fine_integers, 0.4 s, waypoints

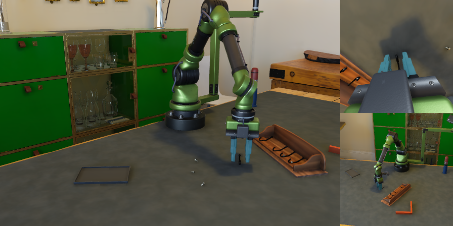R 393 -157 27, 0 0 -100, -79 -61 0, 32. Camera 920 -933 443, -71 65 -29, 68 74 0
39282,-15659,2727,28161,-13919,-32,3195

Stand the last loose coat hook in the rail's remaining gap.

39243,-15599,1628,28095,-14046,-32,1816
